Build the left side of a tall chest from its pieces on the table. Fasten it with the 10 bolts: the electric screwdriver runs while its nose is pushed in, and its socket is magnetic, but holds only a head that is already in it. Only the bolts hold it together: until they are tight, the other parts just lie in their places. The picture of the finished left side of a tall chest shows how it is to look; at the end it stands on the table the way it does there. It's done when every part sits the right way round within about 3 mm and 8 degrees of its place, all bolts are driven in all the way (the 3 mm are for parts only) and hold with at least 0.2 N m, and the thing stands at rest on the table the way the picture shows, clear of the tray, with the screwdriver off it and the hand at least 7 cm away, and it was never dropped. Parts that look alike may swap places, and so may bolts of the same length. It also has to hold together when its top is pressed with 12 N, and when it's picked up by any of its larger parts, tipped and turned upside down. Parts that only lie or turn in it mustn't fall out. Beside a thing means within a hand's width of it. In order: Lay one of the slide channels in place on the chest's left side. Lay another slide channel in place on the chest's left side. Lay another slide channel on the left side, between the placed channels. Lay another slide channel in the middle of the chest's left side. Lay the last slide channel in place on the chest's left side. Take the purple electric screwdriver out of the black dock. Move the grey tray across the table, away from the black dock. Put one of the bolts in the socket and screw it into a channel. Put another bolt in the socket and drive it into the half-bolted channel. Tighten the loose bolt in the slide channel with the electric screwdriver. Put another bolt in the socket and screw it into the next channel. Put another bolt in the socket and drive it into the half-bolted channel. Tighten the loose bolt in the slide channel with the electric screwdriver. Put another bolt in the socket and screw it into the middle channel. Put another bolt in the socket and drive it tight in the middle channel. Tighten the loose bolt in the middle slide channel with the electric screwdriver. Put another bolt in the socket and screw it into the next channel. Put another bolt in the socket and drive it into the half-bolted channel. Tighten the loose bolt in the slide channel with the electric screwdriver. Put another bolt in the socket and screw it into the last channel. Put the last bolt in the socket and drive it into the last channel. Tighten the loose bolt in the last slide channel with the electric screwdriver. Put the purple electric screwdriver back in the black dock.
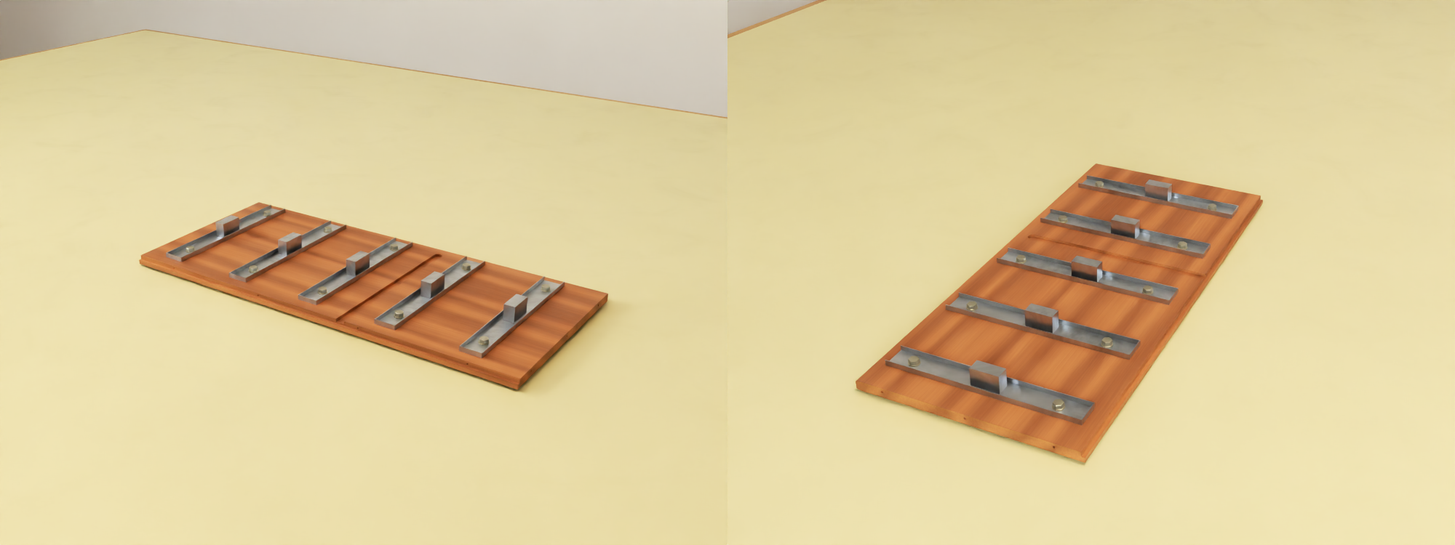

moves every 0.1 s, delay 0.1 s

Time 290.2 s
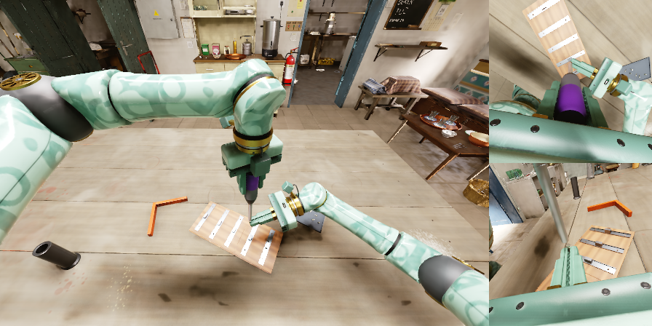C544 R503623311408530476476502597002e598596267 L503580310501600499590500543033e430528305

R500498500
R500497500
hold
R500497499
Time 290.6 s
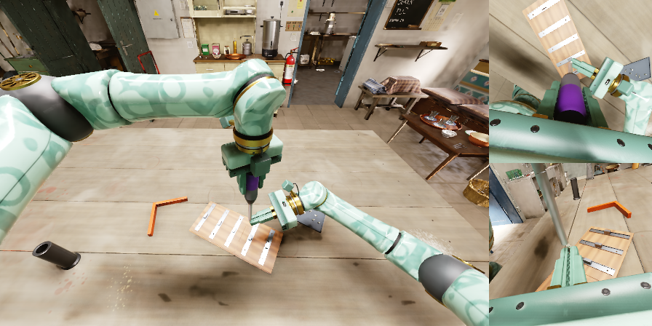C543 R503622312408530476476502597002e598596268 L503580310501600499590500543033e430528305

R500497499
R500497500
R500499500
hold
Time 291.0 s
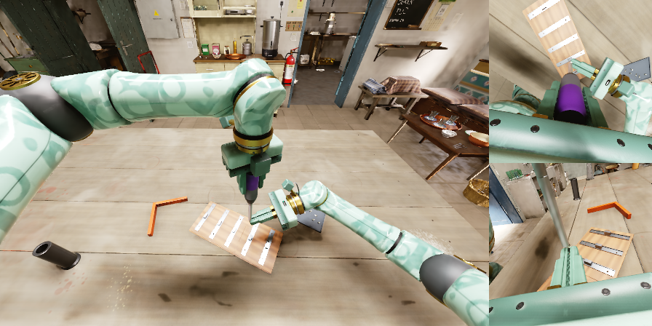C543 R503621312408530476476502597002e598596268 L503580310501600499590500543033e430528305

hold
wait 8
R500500499
R499501499501500501500
R499500497
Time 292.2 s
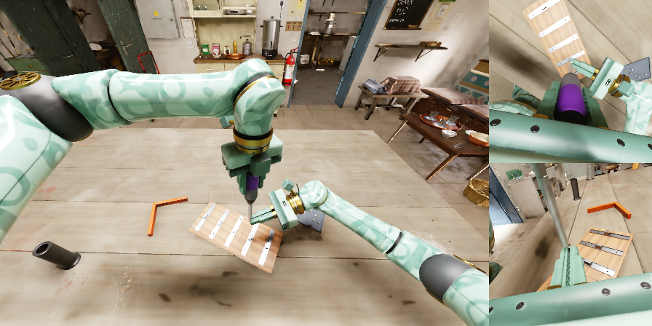C543 R503621312408530476476501597002e598596268 L503580310501600499590500543033e430528305

R500498496
R500496497
R500494498
R500493499
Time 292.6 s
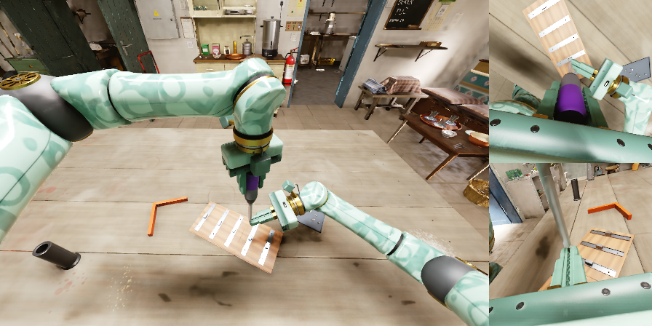C543 R503621311407530477476501597002e598596267 L503580310501600499590500543033e430528305

R499493499499499502500
R498494498498500509500
R498495498496500516500
R498496498495500520500
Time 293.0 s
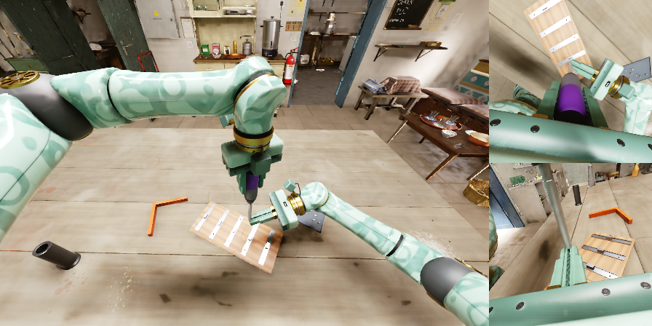C543 R503619310406523476476501597002e598596267 L502580310500600498590501543033e430527305

R498496499496500518500
R499497499497500511500
R500497499499500505500
hold
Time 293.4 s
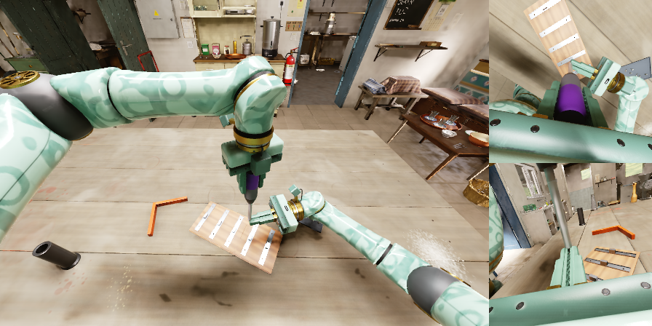C544 R502619310403502475475501597002e593602264 L503580310500600498590501543033e430527305

R501498499
R500498499
hold
R499500499
R499502499
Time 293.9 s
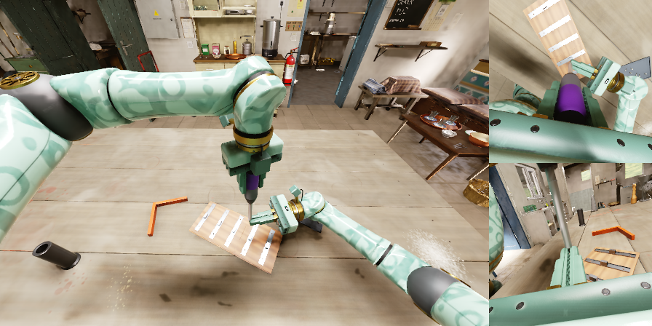C543 R503619310403502476476501597002e593602263 L503580310501600498590500543033e430528305

R499503500
R499504500
hold
hold
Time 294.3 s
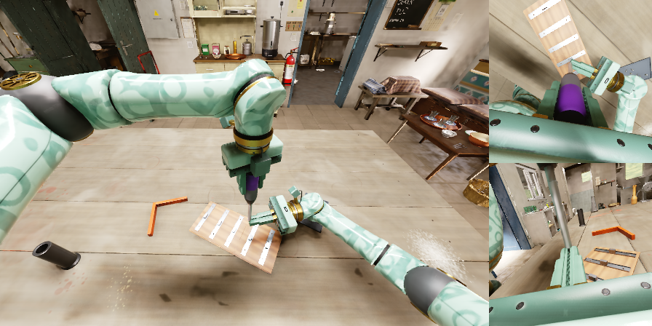C544 R502620311403501475475501597002e592602264 L502581310500600499590501543033e430528305

hold
hold
R500501499
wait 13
R500501499500500499514
R500501499500500499508
hold
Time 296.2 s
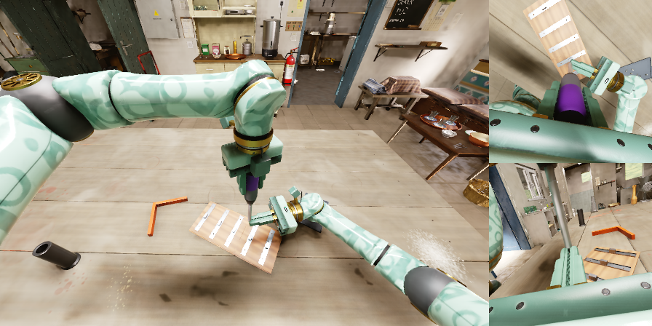C543 R502620310403501475475501597007e592602264 L503581310500600498590500543033e430528305

hold
R502500500 L499497500
R506500501 L498495501
R506502503501500497500 L493495505
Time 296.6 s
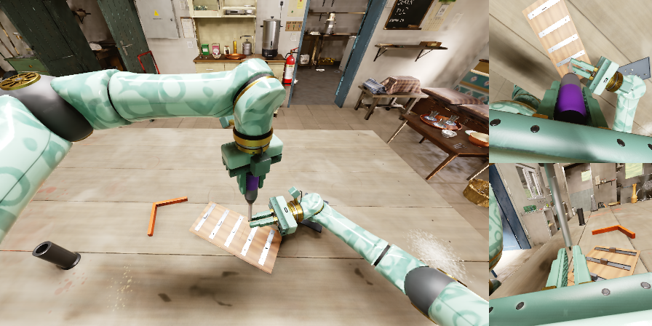C543 R503620310403502475475501597010e592602264 L502580310501600499590500543033e430528305

R503506506502499492500 L486500511
R491511507504499484500 L478507518
R476515508507499476500 L471514523
R465518508509498471500 L468517525
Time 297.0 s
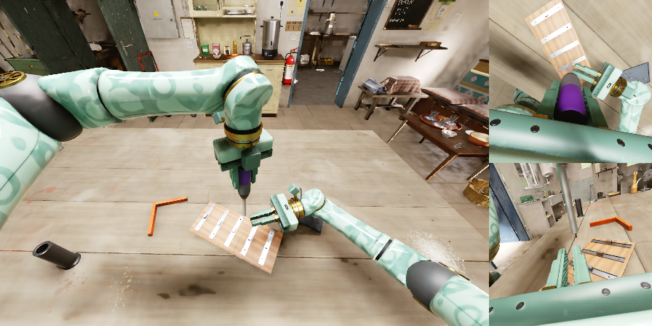C543 R503623313404514475475501597010e593600267 L497581315501600499590500543033e425528304

R462521509509498469500 L466519525
R465523509508498470500 L467520525
R470524508508499473500 L467520524
R479523507506499480500 L468519524
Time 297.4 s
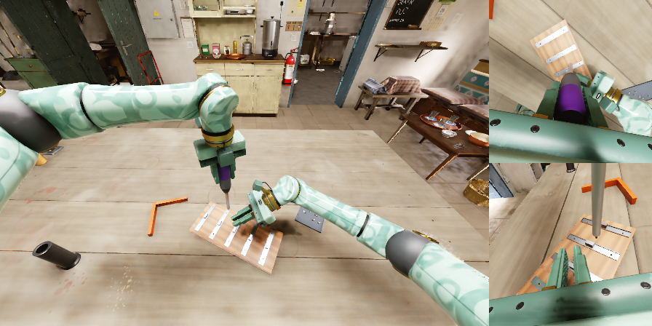C544 R487632316420555476471501596010e584592280 L483589326501600499590500543033e414532302

R489520504504500488500 L469519524
R496516501502500495500 L474518521
R500513499 L481517516
R500509499 L488514509
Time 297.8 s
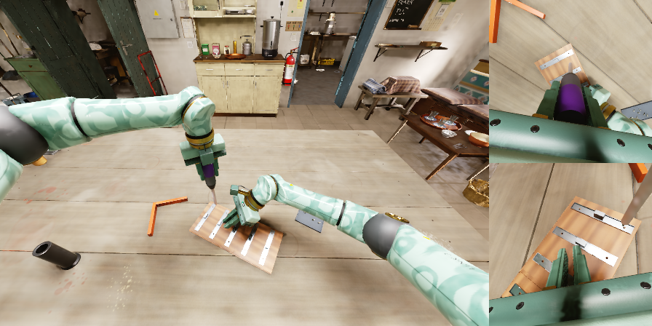C544 R481641318433571479471501596010e575589286 L470598336501600499590500543033e408537300

R500507499 L495509503
R500505499 L499504500
R500505499500500499500
hold
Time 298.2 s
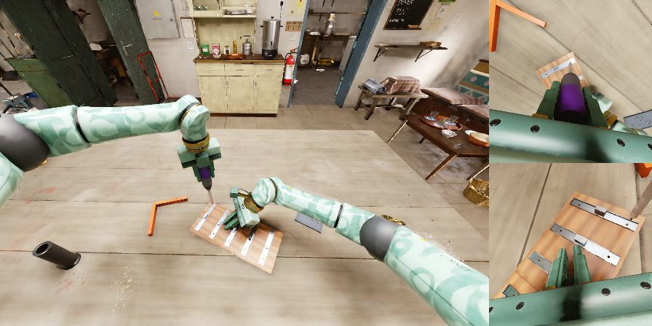C543 R481644319433571479471500596010e574590286 L467603339501600499590500543033e406539300

R500506500 L500499500
hold
hold
hold
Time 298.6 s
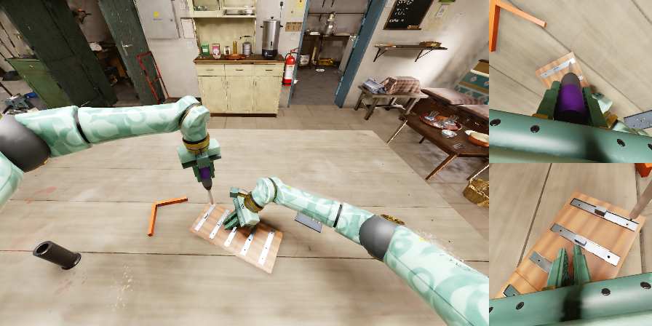C543 R481644319433571479471501596010e574590286 L467603339501600499590500543033e406539300

hold
hold
hold
hold
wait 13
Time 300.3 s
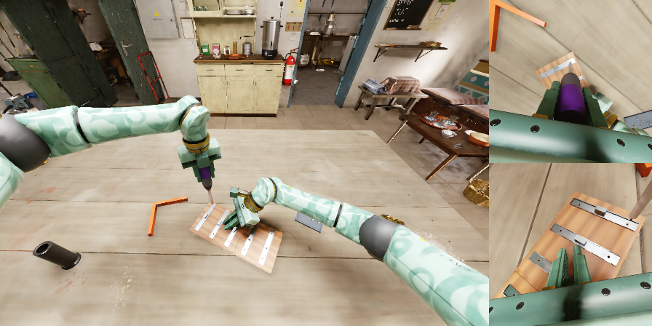C543 R481644319433571479471501596010e574590286 L467603339501600499590500543033e406539300

hold
hold
hold
L500500500
L500503500
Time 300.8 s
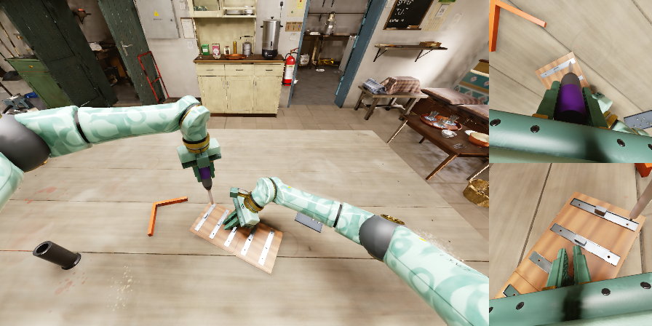C543 R481644319433571479471501596010e574590286 L467603339501600499590500543033e406539300

L499505500
L499505501
L499504501
L500503500
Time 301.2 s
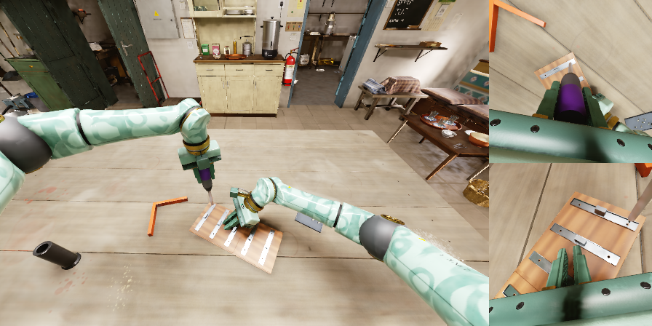C543 R481644319433571479471501596010e574590286 L467605339501600499590500543033e406540300

L500502500
L500501500
L500501500
L500502500
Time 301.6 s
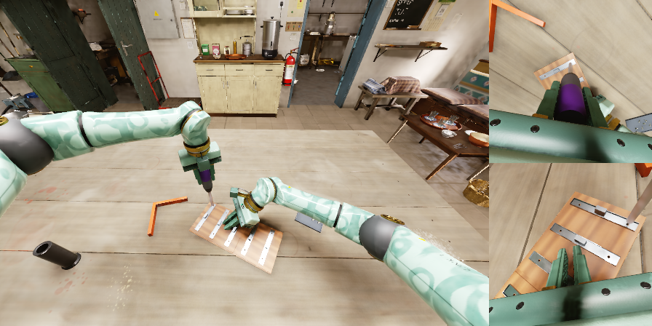C543 R481644319433571479471501596010e574590286 L467607339501600499590500543033e406541300

L500502501
hold
hold
L499499500
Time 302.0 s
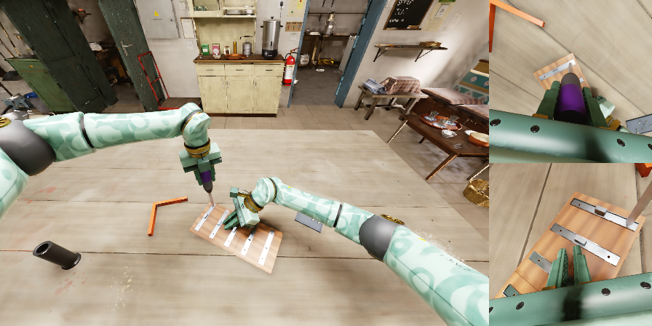C543 R481644319433571479471501596010e574590286 L467608339501600499590500543033e407542300

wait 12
L500499500
L500500500
L500501499
L500501499
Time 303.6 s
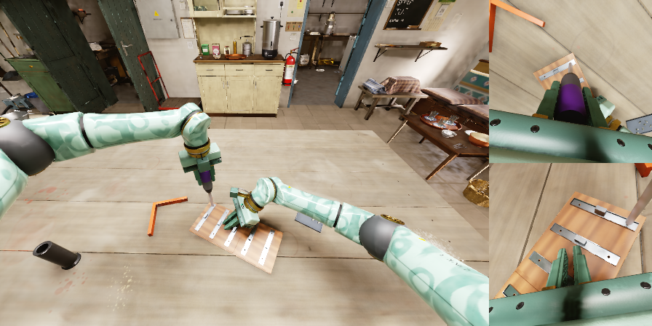C543 R481644319433571479471501596010e574590286 L467608339501600499590500543033e406542300

hold
L500500500
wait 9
L500499500
L500498500
hold
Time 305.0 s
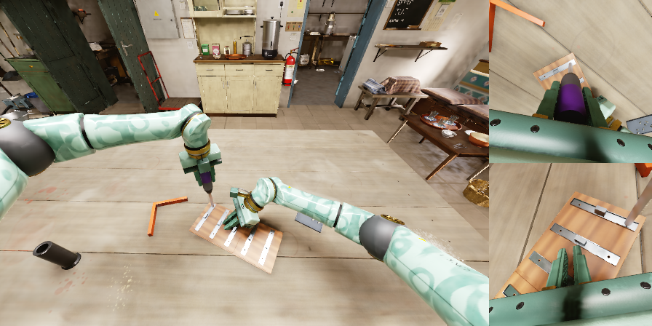C543 R481644319433571479471501596010e574590286 L467608339501600499590500543033e406542300

hold
hold
L500500500
hold
hold
L499500501
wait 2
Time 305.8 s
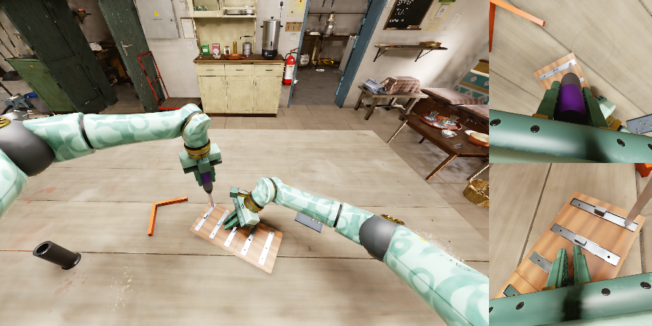C543 R481644319433571479471501596010e574590286 L467608339501600499590500543033e406542300

L500500500
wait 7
L500499500
L499498500
hold
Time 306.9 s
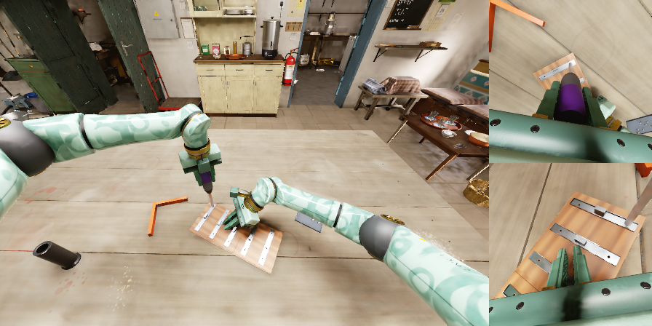C543 R481644319433571479471501596010e574590286 L467608339501600499590500543033e406542300

hold
L500500501
L501501501
hold
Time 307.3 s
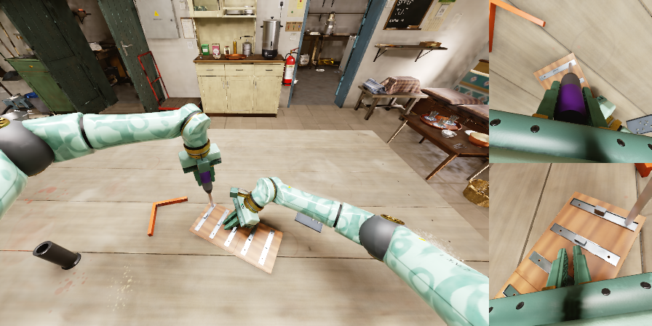C543 R481644319433571479471501596010e574590286 L467608339501600499590500543033e406542300

hold
hold
L499500500
hold
hold
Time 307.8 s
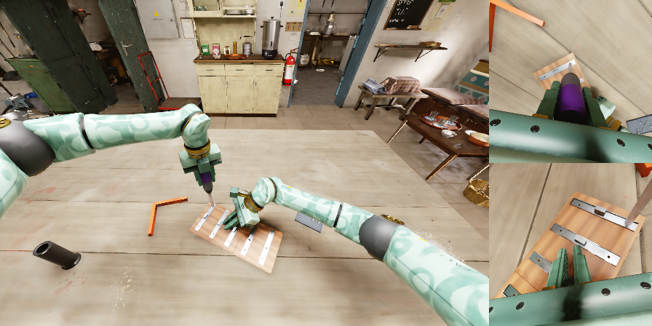C543 R481644319433571479471501596010e574590286 L467608339501600499590500543033e406542300

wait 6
L500499500
L500498500
hold
hold
hold
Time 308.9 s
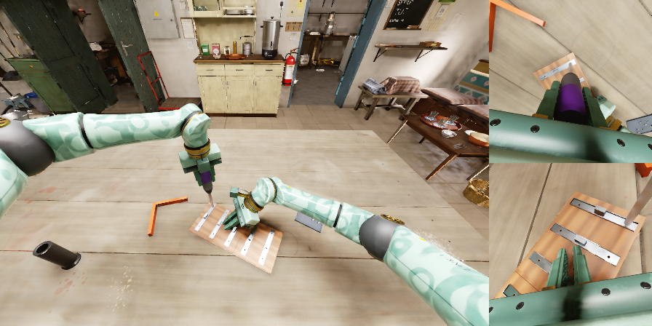C543 R481644319433571479471501596010e574590286 L467608339501600499590500543033e406542300

L500500501
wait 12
L500500500
hold
hold
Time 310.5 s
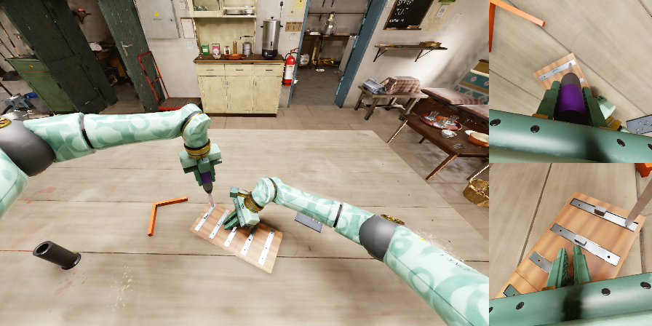C543 R481644319433571479471501596010e574590286 L467608339501600499590500543033e406542300

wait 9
L499501500
L500504500
L500507500
hold
hold
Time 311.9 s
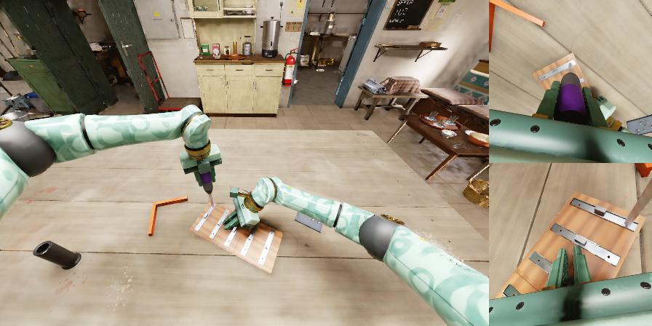C543 R481644319433571479471501596010e574590286 L467609339500600499590500543033e407542300

L499504500
hold
hold
L500504500
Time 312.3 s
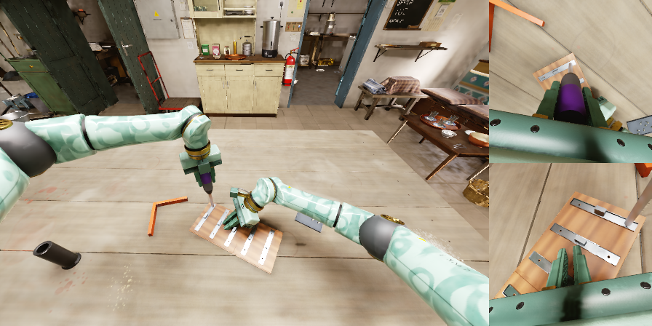C543 R481644319433571479471501596010e573590286 L467609339501600499590500543033e406542300

hold
hold
hold
hold
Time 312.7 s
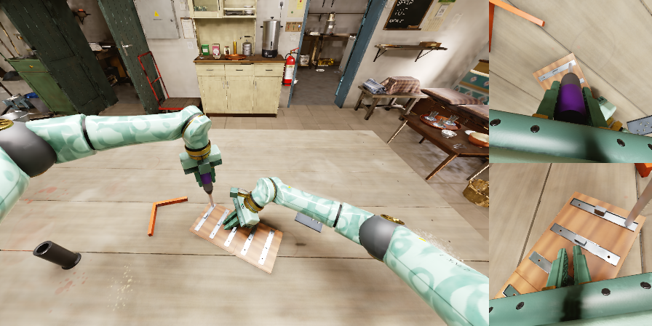C543 R481644319433571479471501596010e573590286 L467609339500600499590500543033e407542300

hold
hold
hold
hold
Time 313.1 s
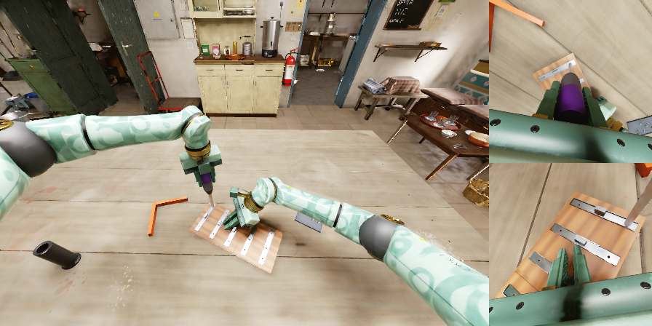C543 R481644319433571479471501596010e574590286 L467609339500600499590500543033e407542300

L499501500
L499499500
hold
hold
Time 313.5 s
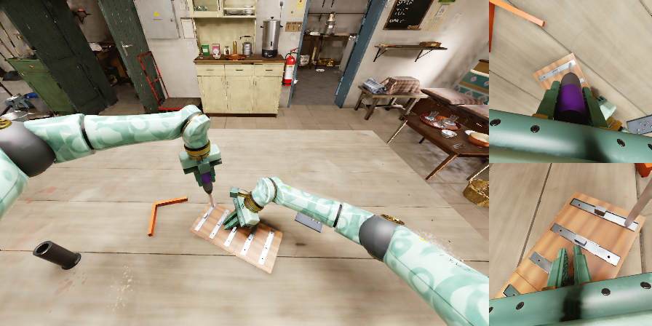C543 R481644319433571479471501596010e573590286 L467608339501600499590500543033e406542300

hold
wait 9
L500498500
L500492500e499499500
L499485500
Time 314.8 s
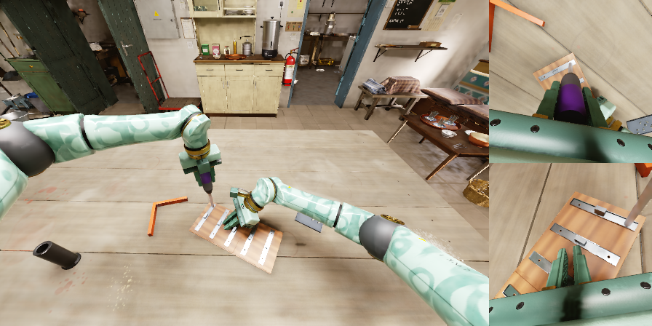C543 R481644319433571479471501596010e574590286 L467608339501600499590500543033e406542300

L499481501
L500484501
L500492500
hold
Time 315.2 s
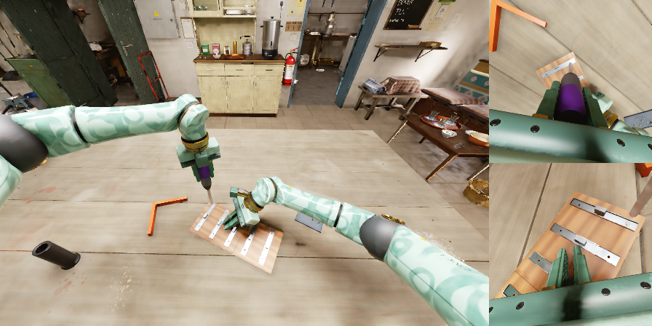C543 R481643319433571479471501596010e574590286 L466602339501600499590500543033e406539300

hold
hold
hold
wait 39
R500503500 L500496500
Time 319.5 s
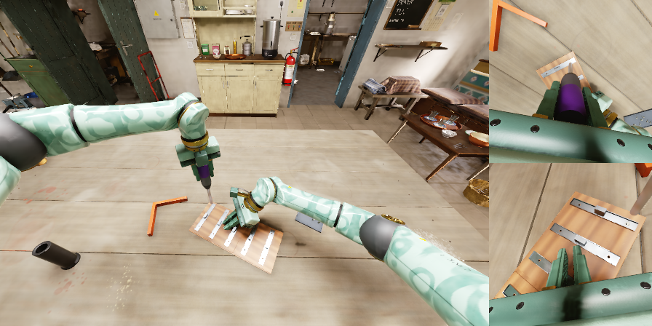C543 R481643319433571479471501596010e574590286 L466601339501600499590500543033e406539299

R501498499 L501492499
R506491500501500498500 L507487495
R513484502502500496500 L515483488
R524483504503500493500 L524481481
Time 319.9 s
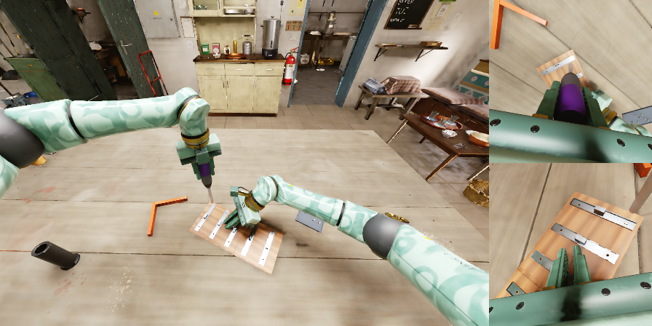C544 R483641318435573480471501596010e576589286 L469598337501600499590500543033e406537299

R536487507503500489500 L530482476
R546494509504499486500 L534482474
R551498509505499485500 L535481473
R554500509505499485500 L535482472
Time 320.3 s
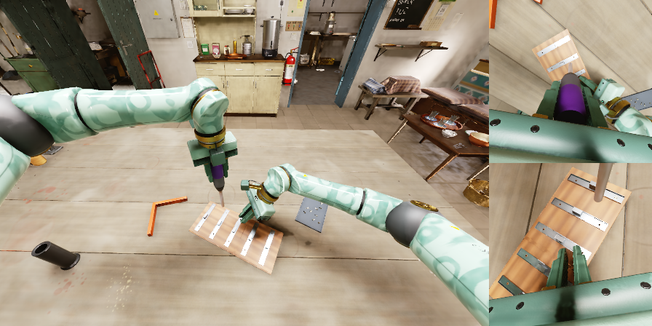C544 R499637322448584484470500596010e585581289 L481590327500600499590500543033e412533301

R554501510505499484500 L534483471
R554502511505499484500 L533484472
R555502512505500484500e518482497 L532484473
R556500511505500483500 L527486478e523497503
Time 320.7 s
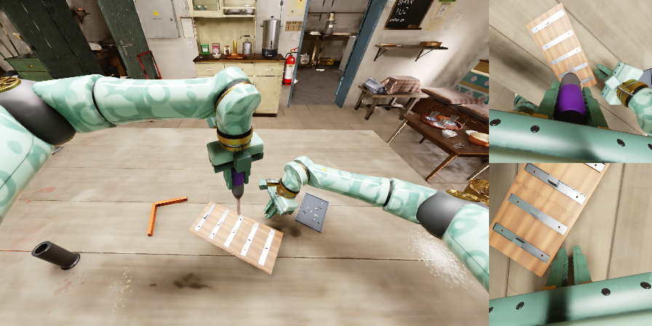C544 R525637327470595492470499595010e597570288 L498583314500600499590500543033e426528304

R555499509505499483500 L519489485
R554499510504499483500 L509494492
R554499510504499484503 L503497497
R553499510505499484503
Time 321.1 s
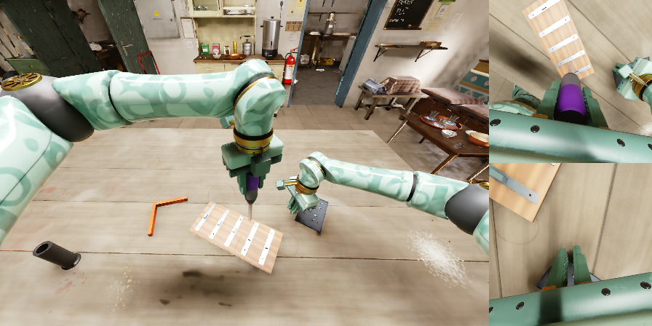C543 R545638331491600498469499595010e602565287 L503580310501600499590500543033e430528305

R551500510505499484496
R542503508504500486500
R530508506502500490500
R518511504501500494500
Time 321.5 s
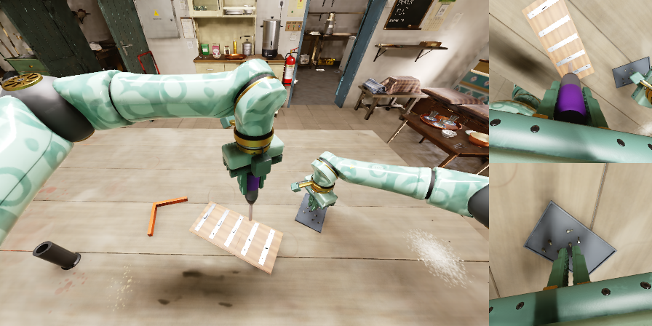C543 R564639335511599504468500595008e607559285 L503580310501600499590500543033e430528305

R508510502
R502507500
hold
R499500499
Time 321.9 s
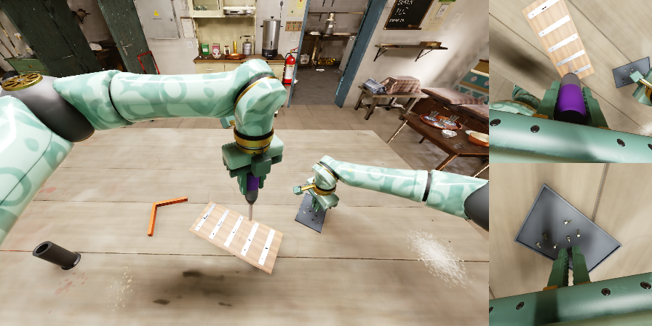C543 R567642336515599504468500595008e607560285 L503580310501600499590500543033e430528305

hold
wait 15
R500501499
R499502499
R498503499500501500500
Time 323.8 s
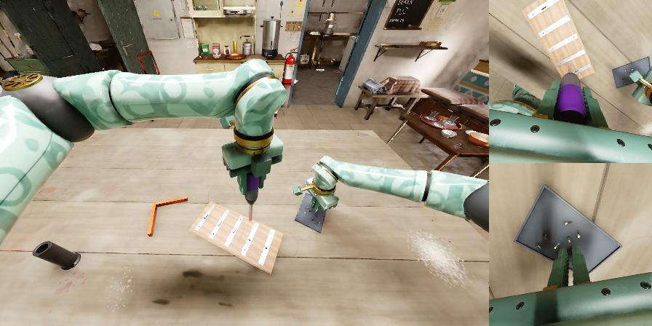C543 R567643336515599505468500595008e607561285 L503580310501600499590500543033e430528305

R498504498
R498504498
R498504499501501500500
R499504499
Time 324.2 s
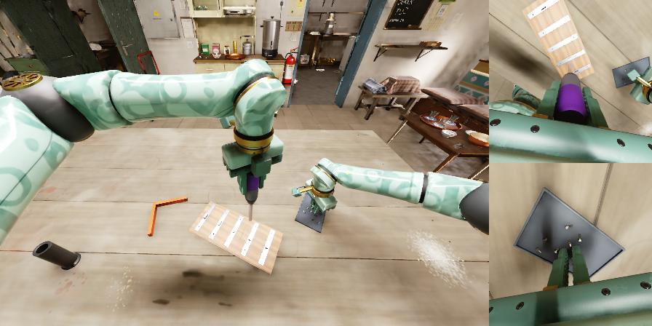C544 R566644336515599504469500595008e606562285 L503580310501600499590500543033e430528305

R500504499500500500500
R501504499
R500504499
hold
